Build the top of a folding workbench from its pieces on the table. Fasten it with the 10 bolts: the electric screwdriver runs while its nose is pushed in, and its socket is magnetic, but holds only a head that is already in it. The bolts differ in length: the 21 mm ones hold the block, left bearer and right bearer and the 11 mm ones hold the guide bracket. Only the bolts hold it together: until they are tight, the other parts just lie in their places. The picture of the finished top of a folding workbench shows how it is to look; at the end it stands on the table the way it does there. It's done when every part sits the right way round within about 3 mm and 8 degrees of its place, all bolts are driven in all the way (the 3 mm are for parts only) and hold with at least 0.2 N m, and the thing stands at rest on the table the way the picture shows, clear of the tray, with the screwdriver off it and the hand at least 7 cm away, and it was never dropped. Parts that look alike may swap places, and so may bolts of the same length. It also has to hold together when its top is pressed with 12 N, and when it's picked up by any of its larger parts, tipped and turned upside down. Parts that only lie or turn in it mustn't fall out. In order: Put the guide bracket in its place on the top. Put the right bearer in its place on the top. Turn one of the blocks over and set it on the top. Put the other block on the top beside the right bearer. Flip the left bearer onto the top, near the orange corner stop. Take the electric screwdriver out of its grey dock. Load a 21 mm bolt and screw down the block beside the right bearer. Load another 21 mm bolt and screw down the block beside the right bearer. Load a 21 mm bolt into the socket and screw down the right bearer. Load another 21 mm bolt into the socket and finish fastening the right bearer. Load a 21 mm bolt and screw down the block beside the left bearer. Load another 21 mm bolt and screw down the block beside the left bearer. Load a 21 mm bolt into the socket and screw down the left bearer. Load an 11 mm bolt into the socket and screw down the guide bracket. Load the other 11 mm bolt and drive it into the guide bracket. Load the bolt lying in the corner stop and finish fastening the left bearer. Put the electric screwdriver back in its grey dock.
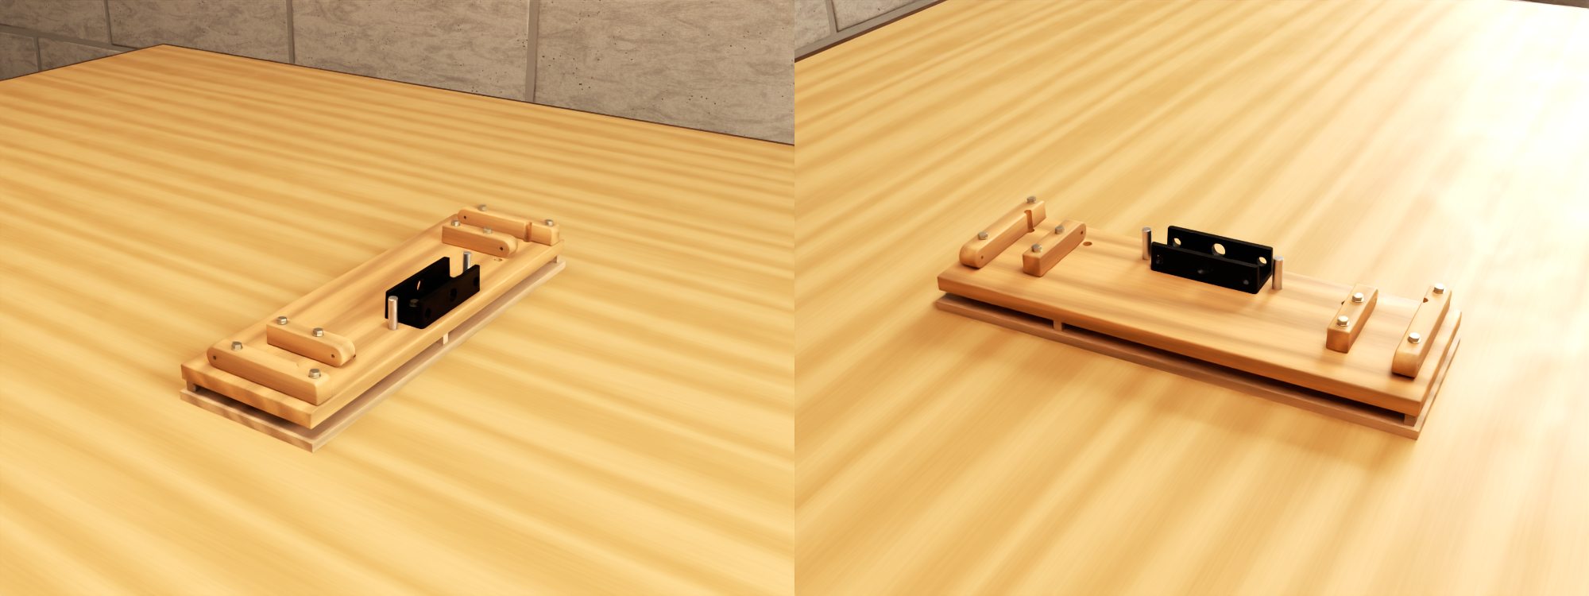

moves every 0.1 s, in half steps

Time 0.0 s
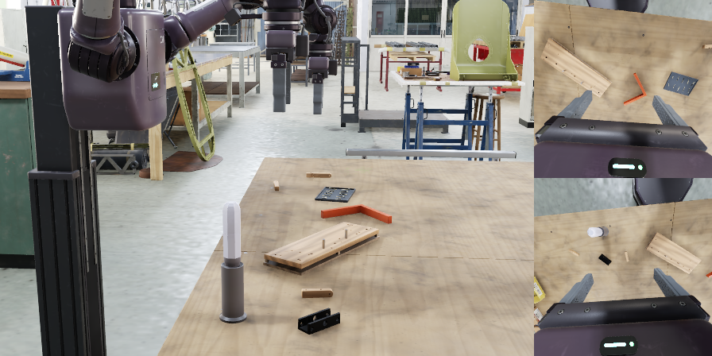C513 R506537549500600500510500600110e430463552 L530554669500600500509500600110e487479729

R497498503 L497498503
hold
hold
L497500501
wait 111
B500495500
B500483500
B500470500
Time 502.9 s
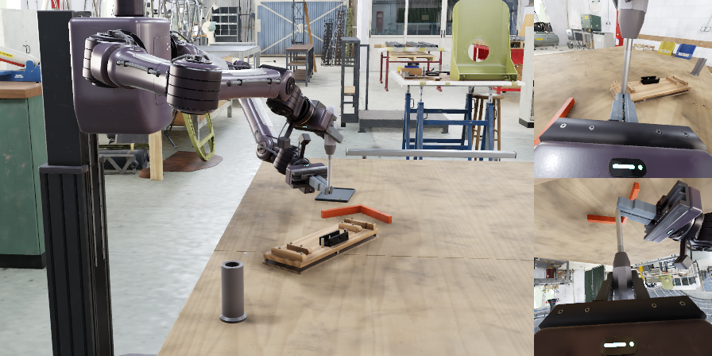C513 R541572673560554560429499571029e465529564 L538605670546518413412500453002e476543780

R491498503499466502500 L497498501500534500500
R493496502500470500500 L498496499500530500500
R494496500500478500500 L498498499502520501500
R498498499497496501500 L498498499500504500500
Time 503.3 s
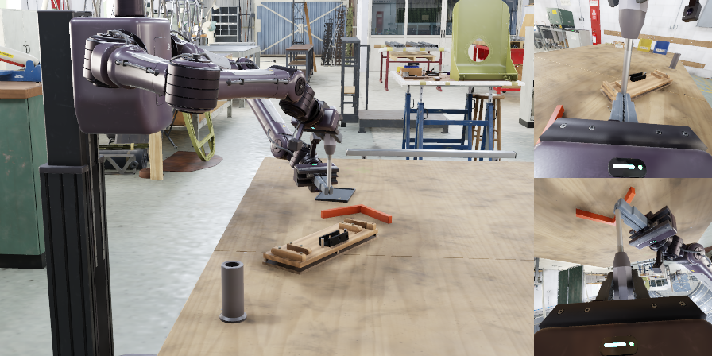C513 R541572673545553572415499553029e464528563 L538605669525518405403500475001e479541778

R500498500499512502500 L499498502500486500500
R501498498500526500500 L497496501500472500500e494504506
R499496496500532500500e506500506 L497496501500468500500
R499496496500530500500 L500498500500470500500
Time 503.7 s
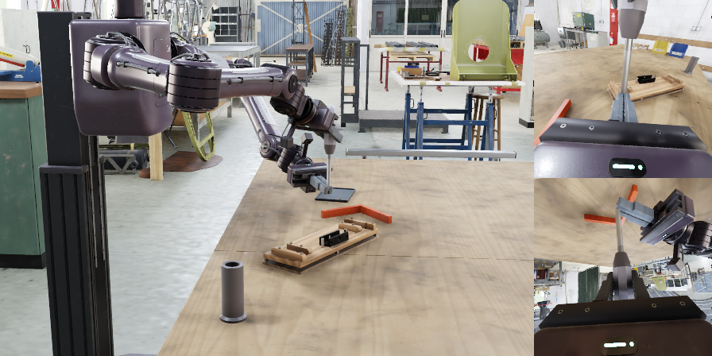C513 R541572673557554562427499568029e465528564 L538605669543518412410499456002e477542779

R499498496501522498500 L501498503501478498500
R499498497502512501500 L499500502500490500500
hold
hold
hold
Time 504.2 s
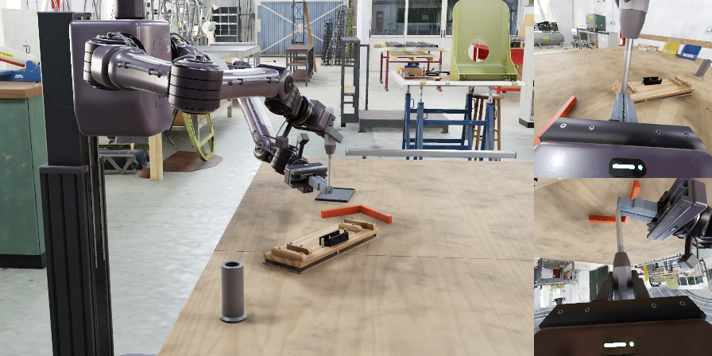C513 R542572673562554557433499574029e466529564 L538605670549518415413499450001e476543780

hold
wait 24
L498498499500498500514
L498498499500498500512
hold
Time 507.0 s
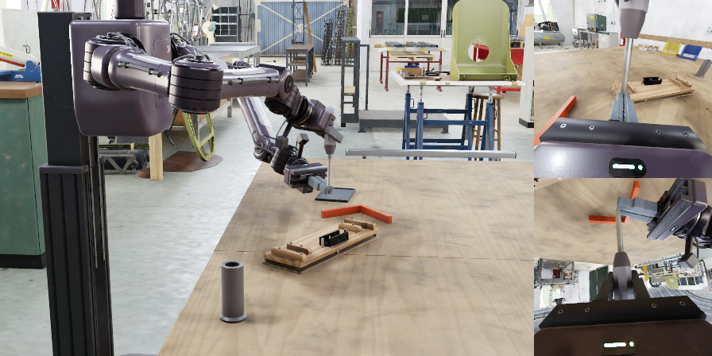C513 R542572673562554557433499574029e466529564 L538605670550518415414499449001e476544780

hold
hold
hold
L495498503
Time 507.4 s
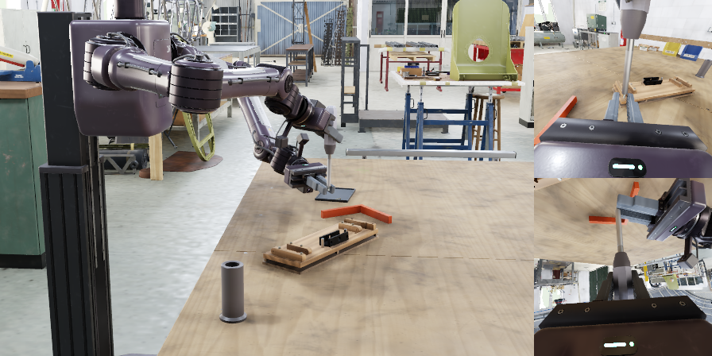C513 R541572673562554557433499574029e466529564 L538605670550518415414499449013e476544780

L490496514
R497496495 L484494531503500503500
R501494484 L486496552507500511500
R504494466 L492500567514498523500
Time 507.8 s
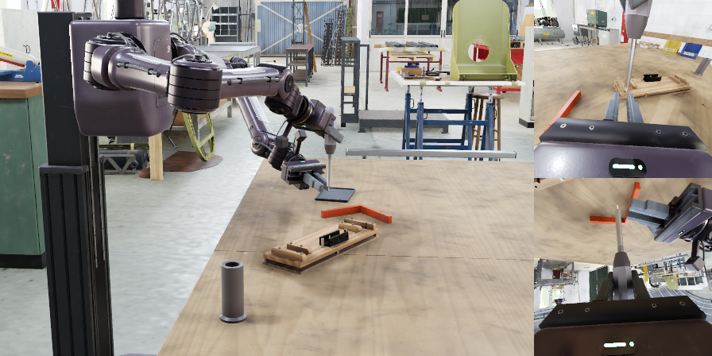C513 R542572671562554557433499574029e465529563 L536604677549523416414497449013e472540785

R503500444 L503506570521492540500e473440534
R495504427500498500500 L512510569528488551500
R491506414 L515512565533486554500
R489508407501498498500 L517514566536482553500
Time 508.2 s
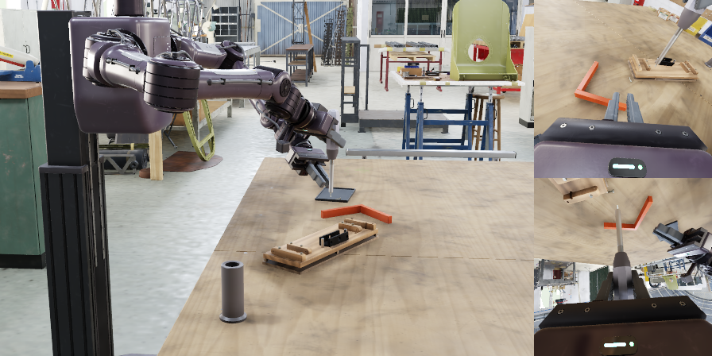C513 R541573656561554558432499573029e454528555 L538607692542555428423480440013e467527791

R488506402 L519514569537478551500
R488506402498498499500 L517514568539474550500
R488508404 L519512567540472548500
R490510405501498498500 L521514567540470546500e567464439
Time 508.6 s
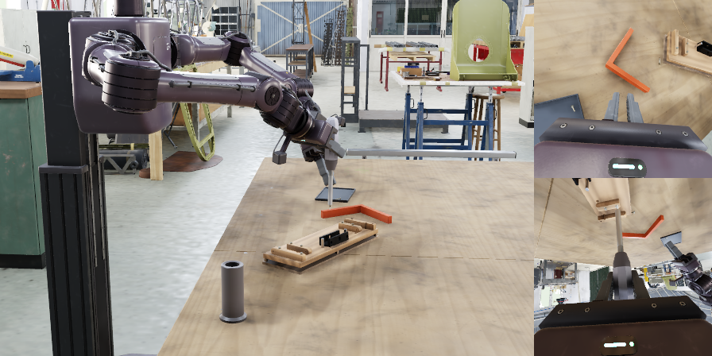C513 R539575637561554558431500572029e438526547 L542610706529582451442474423013e474520786

R490512409 L521518567543470543500
R491516420500498500500 L519522567545470539500
R492520439 L517526562541472531500
R494524458 L515530555533476523500
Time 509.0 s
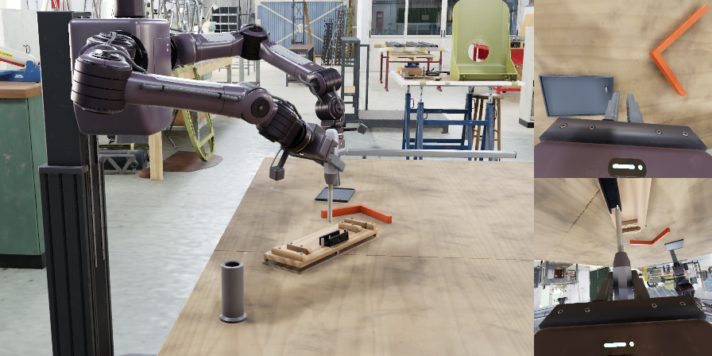C513 R537579616560553559430500571029e427526544 L548615722506599489471491405013e488515770

R497526482e502498501 L509534540523486513500
R499522497 L505536525512494508500
R499514504 L503530511
R497510501 L496522505
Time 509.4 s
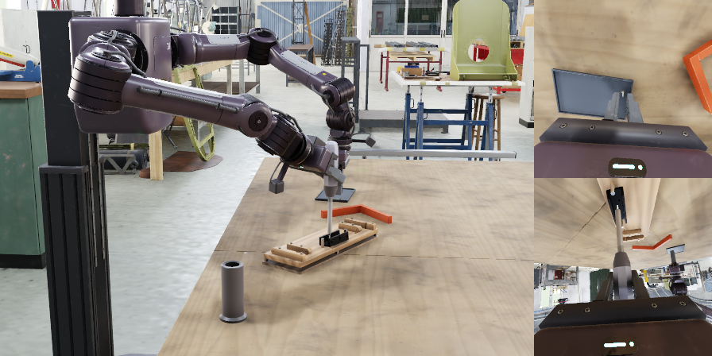C513 R537585614560554559430500571029e427526544 L550622728499600500479500402013e493518762

R497502501 L496508501501500498500
L498500499
hold
hold
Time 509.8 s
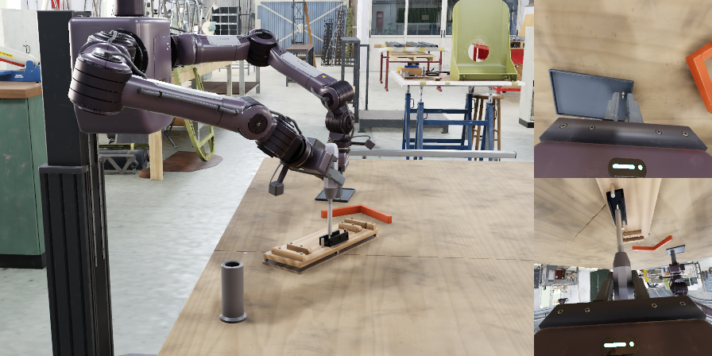C513 R537585614560554559430500571029e427526544 L550624728500600500479500402013e493519762

hold
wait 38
R495498503 L497500501
R494498505 L499504502500502500500
R494500505 L499508502
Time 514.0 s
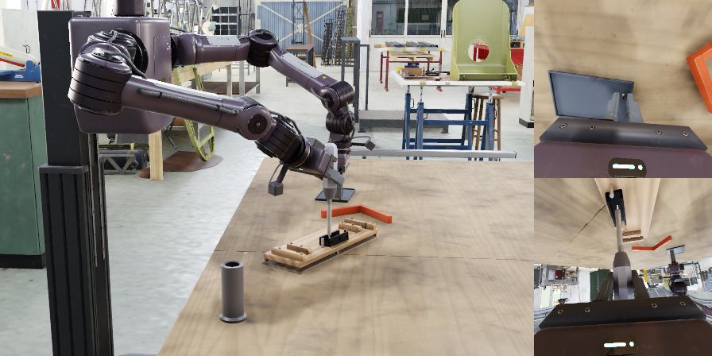C513 R536586614560554559430500571029e427526544 L550625728500600500478500402013e493519761

R497502503 L497506501500502500500
R497502503 L497502501500502500494
R497500501
R497500501
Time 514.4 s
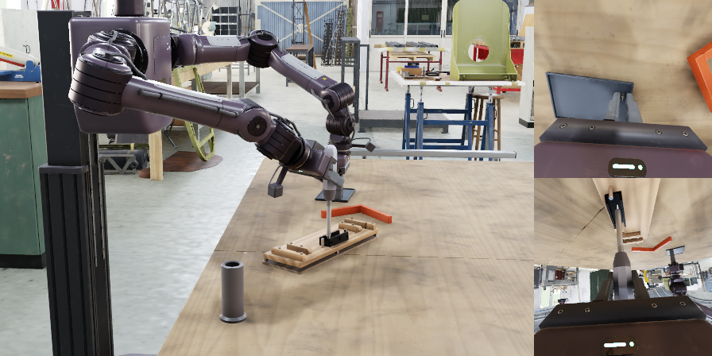C513 R536587615560554559430500571029e427526544 L550625728500600500477500403007e493520761

R497500501
hold
R497498501
R497500501
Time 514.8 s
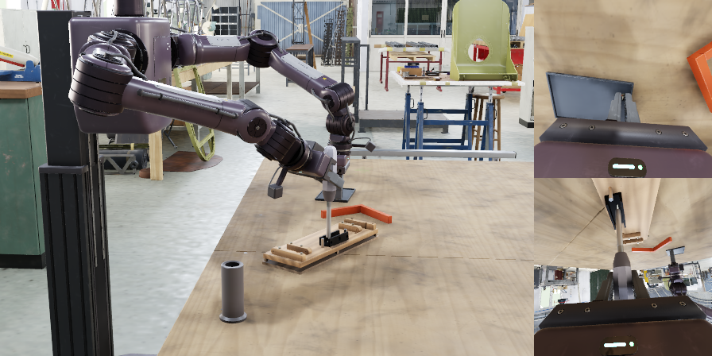C513 R536587615560553559430500571029e427527544 L550625728500600500477500403006e493520761

hold
R499500502
hold
R497500501
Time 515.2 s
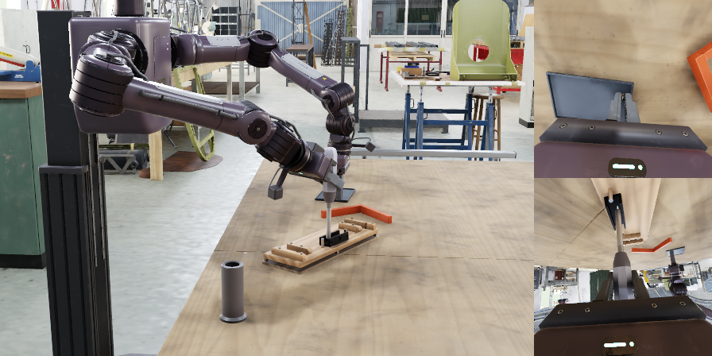C513 R536588615560554559430500571029e428527544 L550625728500600500477500403006e493520761

R497498501
hold
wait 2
R497498501 L499500504
R496502501 L498500506
